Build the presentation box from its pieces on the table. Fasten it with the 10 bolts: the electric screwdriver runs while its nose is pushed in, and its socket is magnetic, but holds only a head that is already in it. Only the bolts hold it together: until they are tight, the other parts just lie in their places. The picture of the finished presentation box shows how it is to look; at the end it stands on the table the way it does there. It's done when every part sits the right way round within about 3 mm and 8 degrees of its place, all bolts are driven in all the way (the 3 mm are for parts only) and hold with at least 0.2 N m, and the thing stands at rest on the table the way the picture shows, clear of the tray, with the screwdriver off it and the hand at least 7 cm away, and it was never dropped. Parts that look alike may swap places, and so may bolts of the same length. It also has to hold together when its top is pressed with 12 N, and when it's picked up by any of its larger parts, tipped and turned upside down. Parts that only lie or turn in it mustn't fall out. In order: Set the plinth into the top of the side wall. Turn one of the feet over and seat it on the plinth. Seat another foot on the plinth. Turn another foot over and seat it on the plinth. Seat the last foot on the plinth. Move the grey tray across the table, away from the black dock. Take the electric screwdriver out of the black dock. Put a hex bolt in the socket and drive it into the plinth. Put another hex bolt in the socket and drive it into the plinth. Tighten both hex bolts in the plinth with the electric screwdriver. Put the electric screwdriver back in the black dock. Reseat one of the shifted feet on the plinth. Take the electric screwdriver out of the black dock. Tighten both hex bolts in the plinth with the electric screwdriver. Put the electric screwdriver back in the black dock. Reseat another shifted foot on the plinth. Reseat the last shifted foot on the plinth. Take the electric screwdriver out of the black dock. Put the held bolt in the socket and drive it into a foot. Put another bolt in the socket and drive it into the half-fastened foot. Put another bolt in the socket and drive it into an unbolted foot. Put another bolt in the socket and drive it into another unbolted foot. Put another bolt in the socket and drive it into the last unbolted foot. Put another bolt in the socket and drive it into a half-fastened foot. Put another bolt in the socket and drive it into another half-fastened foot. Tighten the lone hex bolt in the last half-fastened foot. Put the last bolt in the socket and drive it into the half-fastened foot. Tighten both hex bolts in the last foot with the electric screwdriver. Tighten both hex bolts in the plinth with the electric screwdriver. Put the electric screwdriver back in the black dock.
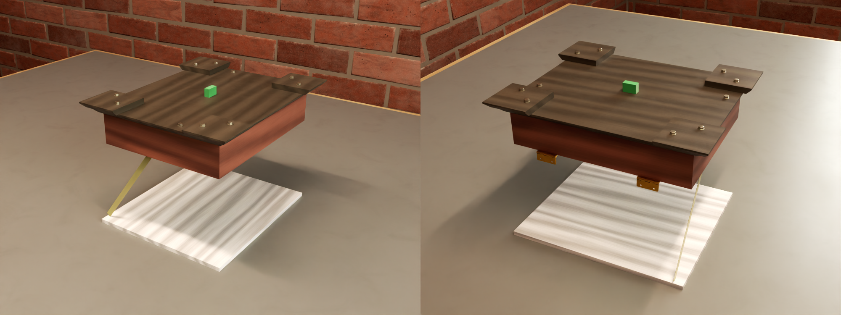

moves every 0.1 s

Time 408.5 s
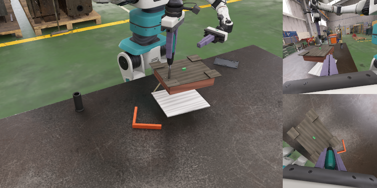C537 R531627485500600500453500412027e461567510 L578650559427514433433500574002e630627678

hold
hold
hold
hold
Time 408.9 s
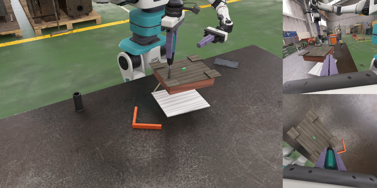C537 R531627485500600500453500412027e461567510 L578650559427514433433500574002e630627678

hold
hold
hold
hold
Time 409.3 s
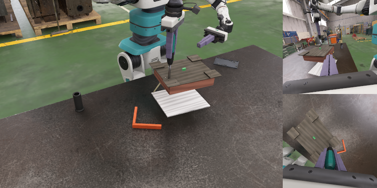C537 R531627485500600500453500412027e461567510 L578650559427514433433500574002e630627678

hold
hold
hold
R500497501
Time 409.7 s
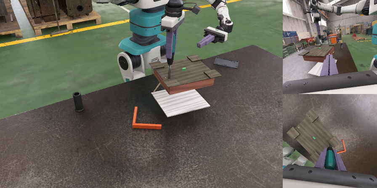C537 R531627485500600500453500412027e461567510 L578650559427514433433500574002e630627678

R500496501
R500494500
R499492500
R498494502
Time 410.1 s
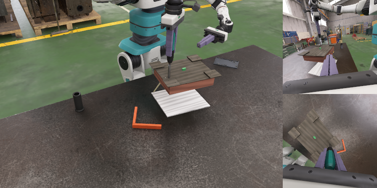C537 R531624485500600500453500412027e461566510 L578650559427514433433500574002e630627678

R496498504
R493499505
R492499505
R494500504
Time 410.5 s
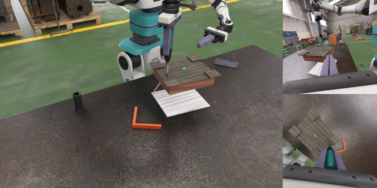C537 R528624487500600500453500412027e458567510 L578650559427514433433500574002e630627678

R498501502
hold
R500500500
hold
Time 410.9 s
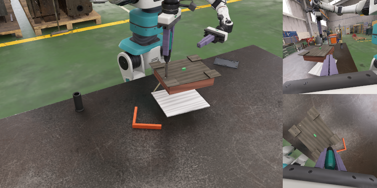C537 R528625488500600500453500412027e457567510 L578650559427514433433500574002e630627678

hold
hold
hold
hold
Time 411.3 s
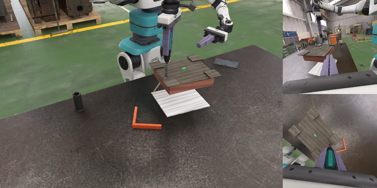C537 R528625488500600500453500412027e457567510 L578650559427514433433500574002e630627678

hold
hold
hold
hold
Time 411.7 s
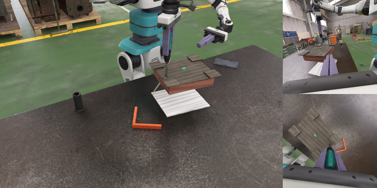C537 R528625488500600500453500412027e457567510 L578650559427514433433500574002e630627678

hold
hold
hold
R500500501
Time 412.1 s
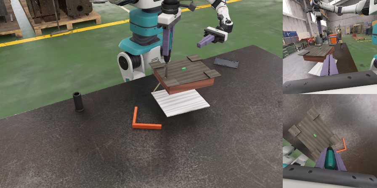C537 R528625488500600500453500412027e457567510 L578650559427514433433500574002e630627678

R500502502
R500503501
R500503500500499500500
R500502500500491500500
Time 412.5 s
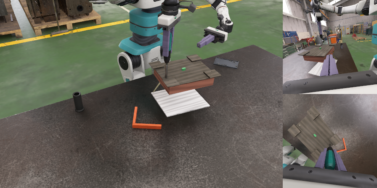C537 R528626488500600500455500410027e457568510 L578650559427514433433500574002e630627678

R499501500500481500500
R499501500500475500500
R499502500500473500500e499500500
R499502500500472500500
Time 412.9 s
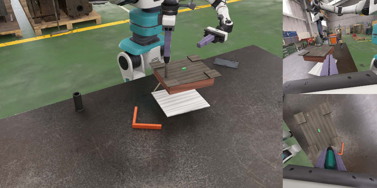C537 R528626488500600500492500400027e456568510 L578650559427514433433500574002e630627678

R499502500500473500500
R500502500501473500500
R500501500500473500500
R500499500500473501500
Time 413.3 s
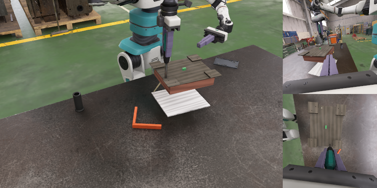C537 R527627488501600500533500406027e456570510 L578650559427514433433500574002e630627678

R500500500500473501500
R501500501500473501500
R501500501499473500500e500499501
R500501501500475500500
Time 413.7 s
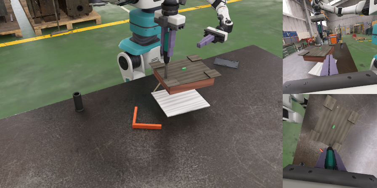C537 R528627488499600498569499427027e456570510 L578650559427514433433500574002e630627678

R499501501503479500500
R499501500501488500500
R500502501501496500500
R499502501501499501500
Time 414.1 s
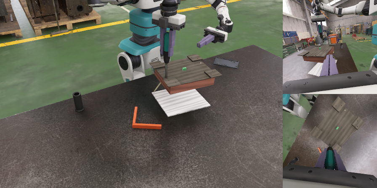C537 R528627488502600500579499439027e455571510 L578650559427514433433500574002e630627678

R500501500
hold
hold
R499501500
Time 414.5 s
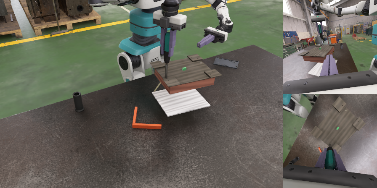C537 R528627488500600500579500439027e456570510 L578650559427514433433500574002e630627678

hold
hold
hold
hold
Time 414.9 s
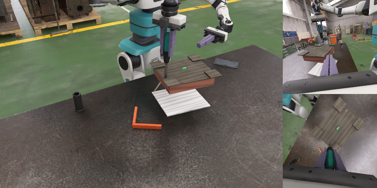C537 R528627488500600501579500439027e456570510 L578650559427514433433500574002e630627678

hold
R500502500
R502506501
R502508500
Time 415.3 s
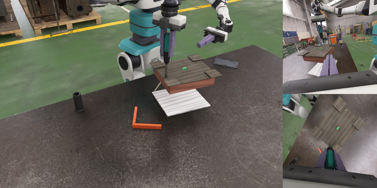C537 R528628488500600500579500439027e456571510 L578650559427514433433500574002e630627678

hold
R500503499
R500500499
R500499499
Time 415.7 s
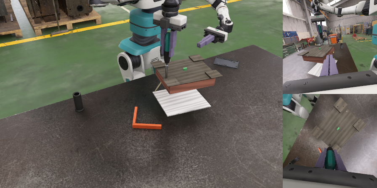C537 R528627488501600501580500439028e457571509 L578650559427514433433500574002e630627678

R500500500
hold
hold
hold
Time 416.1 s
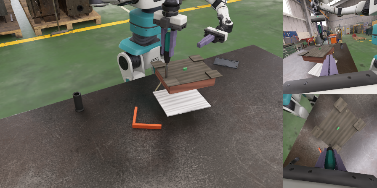C537 R529627489500600500579500439027e457570509 L578650559427514433433500574002e630627678

hold
hold
R500501500
hold
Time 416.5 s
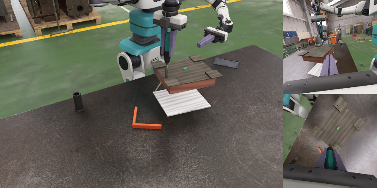C537 R528627489500600500579500439027e457570509 L578650559427514433433500574002e630627678

hold
hold
hold
hold
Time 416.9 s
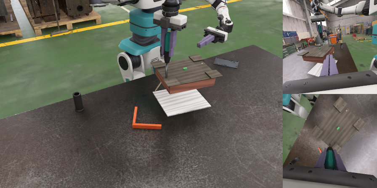C537 R529627489500600500579500439027e457570509 L578650559427514433433500574002e630627678

hold
hold
hold
hold
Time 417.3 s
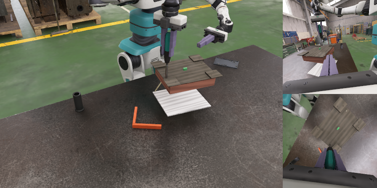C537 R528627489501600500579500439027e457571509 L578650559427514433433500574002e630627678

hold
R500501500
hold
hold
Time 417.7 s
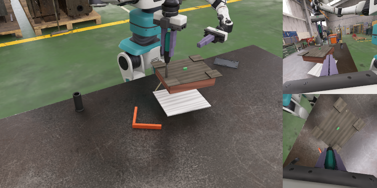C537 R529627489500600501579500439027e457571509 L578650559427514433433500574002e630627678

hold
hold
hold
hold
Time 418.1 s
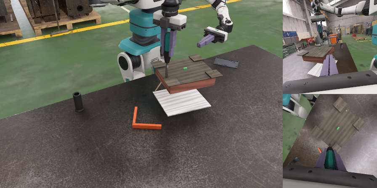C537 R529627489501600500579500439027e456571510 L578650559427514433433500574002e630627678

hold
hold
hold
hold
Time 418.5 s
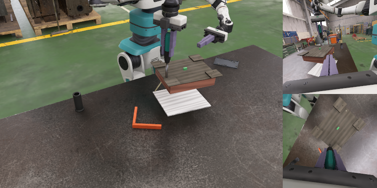C537 R529627489501600501579500439027e457571509 L578650559427514433433500574002e630627678

hold
hold
hold
hold
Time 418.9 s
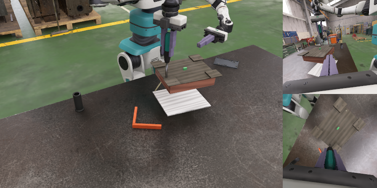C537 R528627489500600501579501439027e457571509 L578650559427514433433500574002e630627678

hold
hold
hold
hold
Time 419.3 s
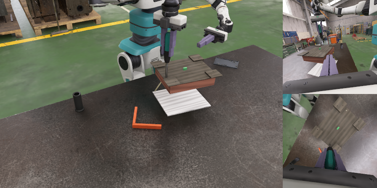C537 R528627489500600500579500439027e457571509 L578650559427514433433500574002e630627678

hold
hold
hold
hold
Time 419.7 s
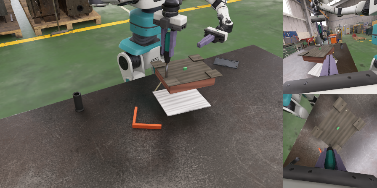C537 R528627489500600502579501439027e457571509 L578650559427514433433500574002e630627678

hold
hold
hold
hold
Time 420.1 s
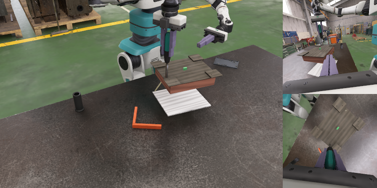C537 R528627489501600501579500439027e456571510 L578650559427514433433500574002e630627678

hold
hold
hold
hold
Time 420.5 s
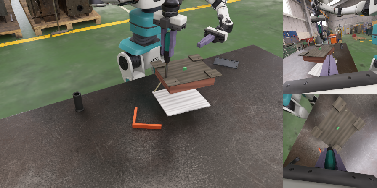C537 R528627489500600501579500439027e457571509 L578650559427514433433500574002e630627678

hold
hold
hold
hold
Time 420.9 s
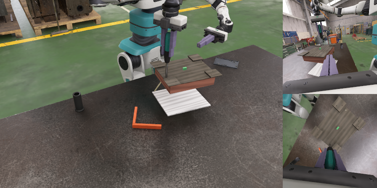C537 R529627489500600501579501439027e457571509 L578650559427514433433500574002e630627678

hold
hold
hold
hold
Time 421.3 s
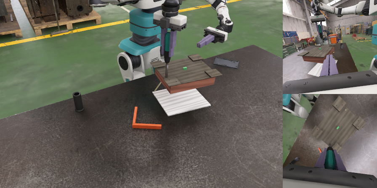C537 R528627489500600500579500439027e457571509 L578650559427514433433500574002e630627678

hold
hold
hold
hold
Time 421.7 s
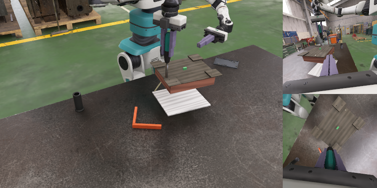C537 R528627489500600501579500439027e456571509 L578650559427514433433500574002e630627678

hold
R500501499
R500500499
hold
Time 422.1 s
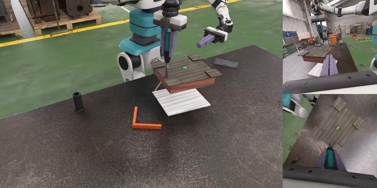C537 R529627489500600501579501439027e457571509 L578650559427514433433500574002e630627678

hold
hold
hold
hold
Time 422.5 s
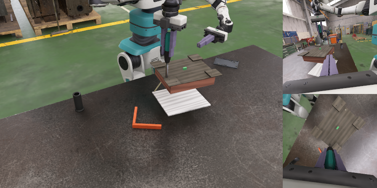C537 R529627489500600500579500439026e457571509 L578650559427514433433500574002e630627678

hold
hold
hold
hold
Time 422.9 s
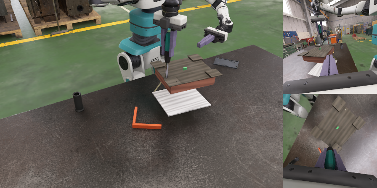C537 R529627488500600500579499439027e457571509 L578650559427514433433500574002e630627678

hold
hold
hold
hold
